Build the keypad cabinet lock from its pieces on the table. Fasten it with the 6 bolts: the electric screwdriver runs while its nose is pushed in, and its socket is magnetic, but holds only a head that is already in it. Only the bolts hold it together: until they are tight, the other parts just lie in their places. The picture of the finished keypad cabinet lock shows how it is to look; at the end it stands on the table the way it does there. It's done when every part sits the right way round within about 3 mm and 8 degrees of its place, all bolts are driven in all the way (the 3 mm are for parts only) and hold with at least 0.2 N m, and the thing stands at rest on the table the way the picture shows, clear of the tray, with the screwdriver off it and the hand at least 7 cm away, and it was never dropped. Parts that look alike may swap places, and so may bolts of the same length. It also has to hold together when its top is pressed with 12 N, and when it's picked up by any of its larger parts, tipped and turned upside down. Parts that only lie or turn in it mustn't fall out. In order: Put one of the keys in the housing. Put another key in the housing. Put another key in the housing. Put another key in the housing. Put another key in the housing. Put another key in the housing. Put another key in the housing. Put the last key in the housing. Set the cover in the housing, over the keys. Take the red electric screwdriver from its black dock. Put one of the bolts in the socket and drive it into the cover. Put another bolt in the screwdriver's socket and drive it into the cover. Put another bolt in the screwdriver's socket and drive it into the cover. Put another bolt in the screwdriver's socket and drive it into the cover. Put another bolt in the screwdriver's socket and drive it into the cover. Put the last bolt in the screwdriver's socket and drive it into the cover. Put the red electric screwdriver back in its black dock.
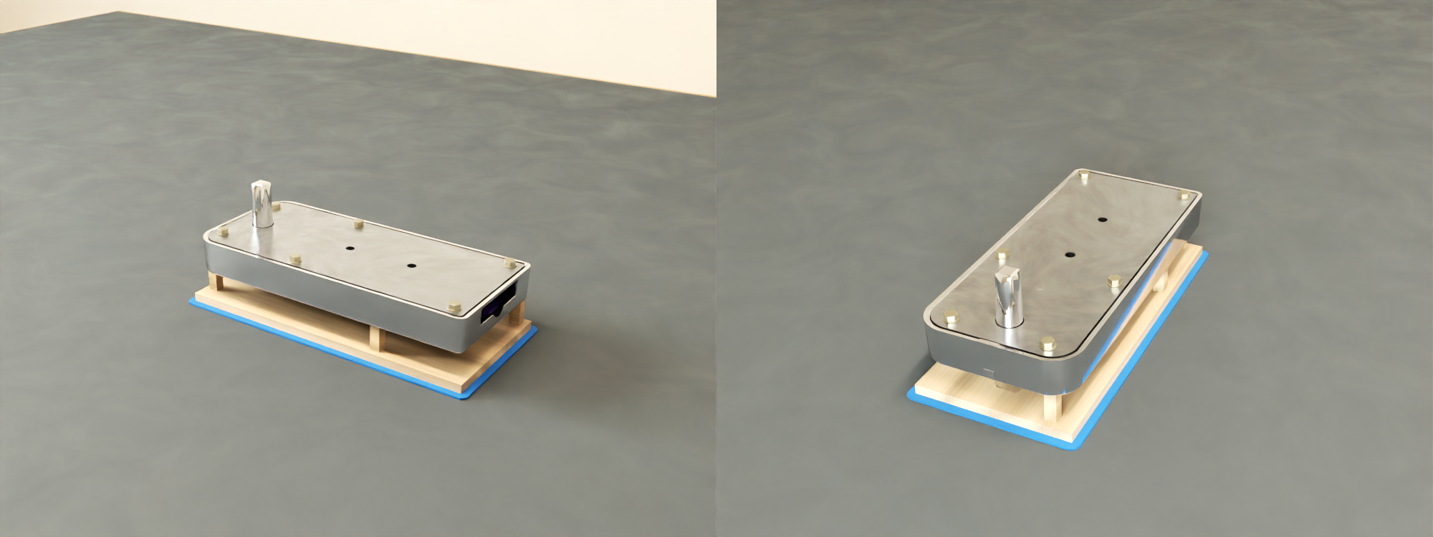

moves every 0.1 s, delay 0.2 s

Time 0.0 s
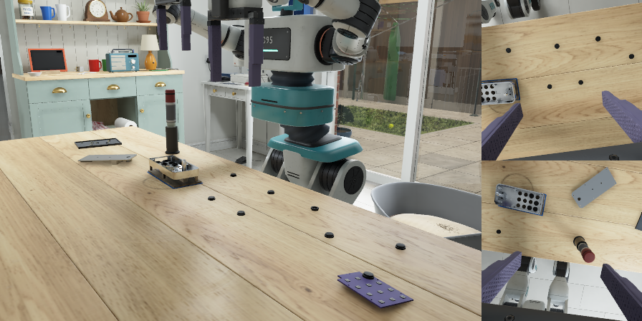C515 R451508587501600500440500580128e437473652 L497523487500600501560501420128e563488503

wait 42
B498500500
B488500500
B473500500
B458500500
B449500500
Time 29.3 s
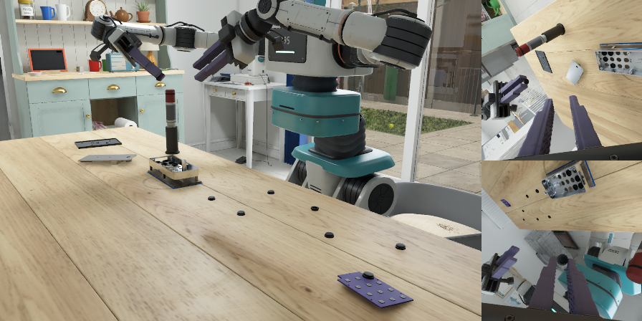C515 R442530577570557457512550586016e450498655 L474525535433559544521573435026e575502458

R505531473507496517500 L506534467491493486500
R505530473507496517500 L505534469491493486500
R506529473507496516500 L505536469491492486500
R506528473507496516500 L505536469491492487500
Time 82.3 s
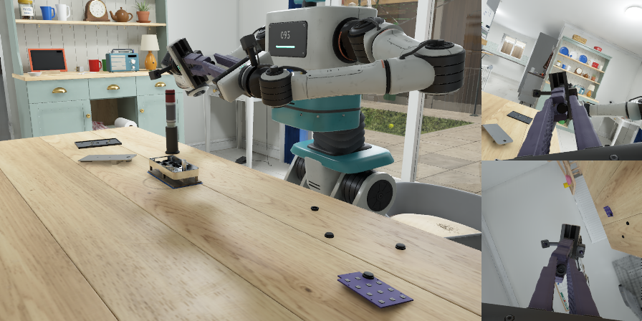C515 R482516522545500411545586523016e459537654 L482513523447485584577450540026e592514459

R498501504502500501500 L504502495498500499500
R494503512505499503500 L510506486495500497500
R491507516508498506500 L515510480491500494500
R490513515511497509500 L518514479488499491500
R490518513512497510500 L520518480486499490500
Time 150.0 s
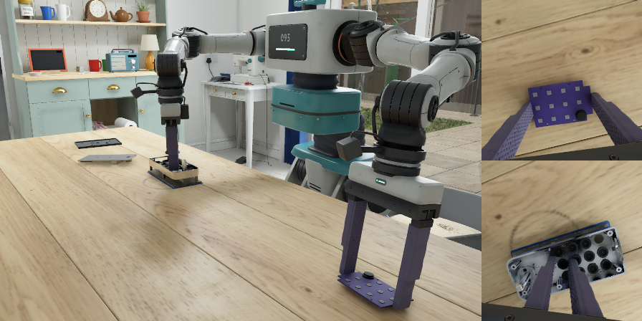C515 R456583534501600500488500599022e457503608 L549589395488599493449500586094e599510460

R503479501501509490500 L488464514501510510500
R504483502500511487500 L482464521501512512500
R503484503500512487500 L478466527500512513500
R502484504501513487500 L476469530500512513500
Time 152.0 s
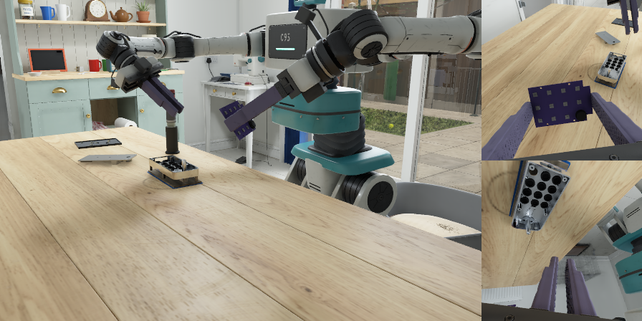C515 R459545544573560467559470575013e450509630 L497536463424554536541496591094e617501466

R499484505500512486500 L475486540500512513500
R499483505500512486500 L475487541500512512500e479505492
R499484506501512486500 L475486540500512512500
R498483506500512486500 L475486540500512513500
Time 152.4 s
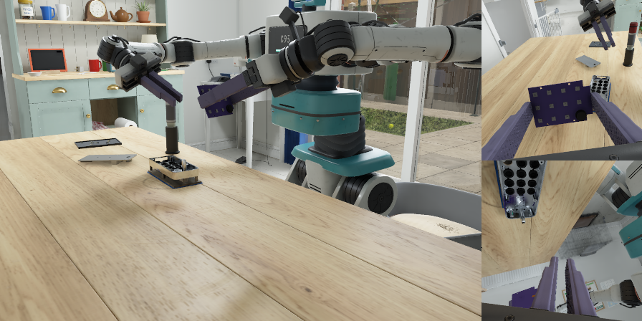C515 R459538546576544453564456563013e450511641 L485529481423539551557506582094e609504463

R498484505500512486500 L476488540501512513500e471511492
R498483505500512487500 L477487540501512512500
R498483505500512487500 L477486540500512512500
R497482505500513486500 L478488540500512513500
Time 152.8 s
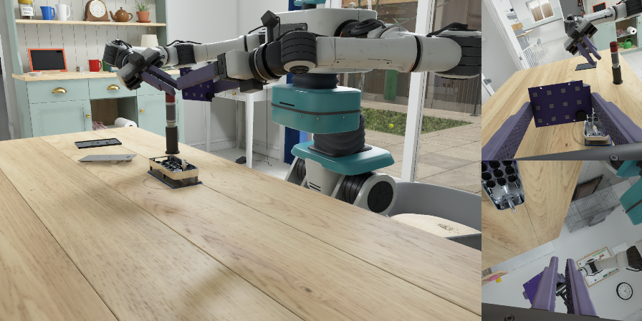C515 R458530548574529439564442550013e451514653 L474523499428524565570519569094e596508459

R497483505500513486500 L478490540500512513500
R498483504500512486500 L478491541500512513500e458514502
R498483502500512486500 L478492541500512512500
R499483499500512486500e508498523 L480493539500511512500
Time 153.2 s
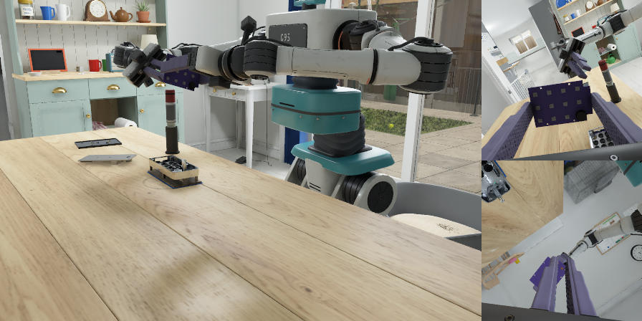C515 R457523550565515425559429537013e454516665 L464518517439512578577533555094e578515459

R502484496500512486500 L482494537500510511500
R503488491500511488500 L485495531500508509500
R504494488500509491500 L489499524500505506500
R504497490500506494500 L493500514500503503500
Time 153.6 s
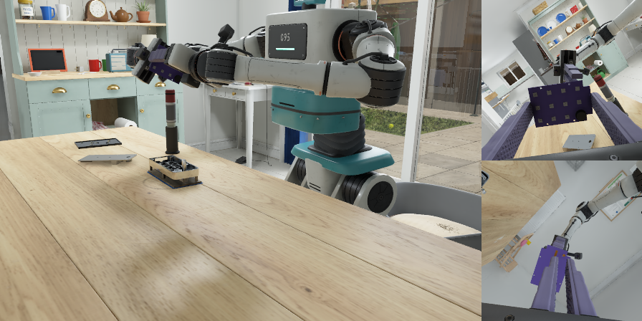C515 R457515549552503415549417527013e457516674 L455515534452502588578547541094e560522463

L497500505500501501500
R500500499
R500500500500500500500
R500500500
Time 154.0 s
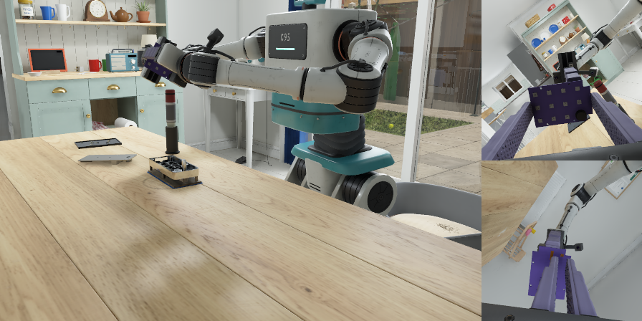C515 R458514546546500411544413523013e457517675 L453515539455500589577550538094e556523465

hold
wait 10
R501500497
R503501493
R504502491
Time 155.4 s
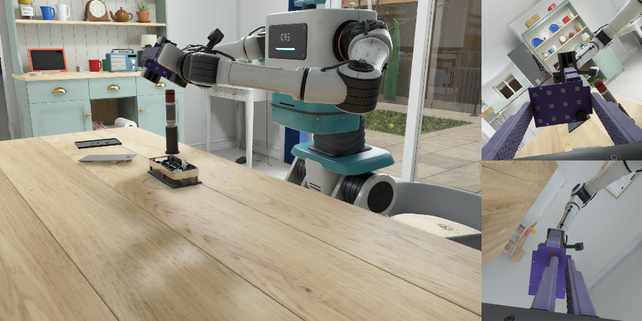C515 R458514546546500411544413523013e457517674 L453515539455500589577550539094e556523465

R503502492
R502501494
R501500497
hold
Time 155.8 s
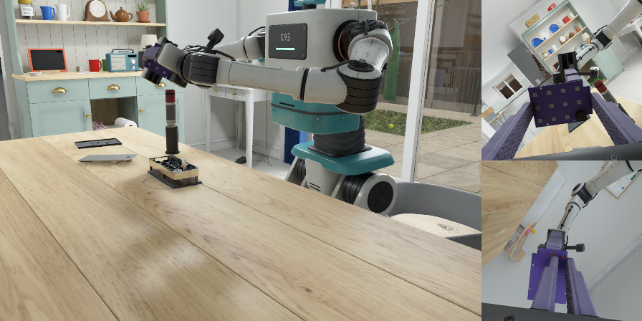C515 R459515542546500411544413523013e456518672 L453515539455500589577550539094e556523465

hold
R500500500500500500487
hold
hold
hold
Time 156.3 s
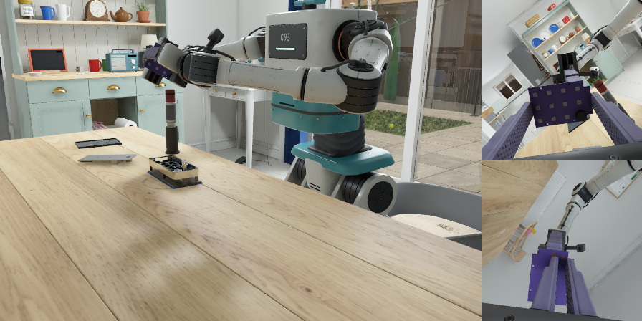C515 R459515542546500411544413523009e456517672 L453515539455500589577550538094e556523465

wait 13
L500500500500500500514
L500500500500500500512
hold
hold
hold
hold
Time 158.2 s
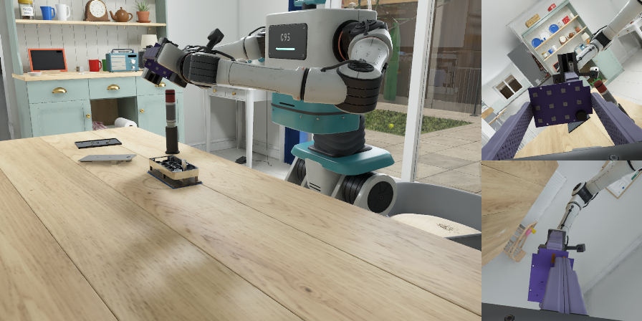C515 R459515542546500411544413523000e456518672 L453515539455500590577550538100e556523465

hold
R497501507501498502500 L502500497
R492503517503496506500 L504500492
R490506522506495510500 L508499488
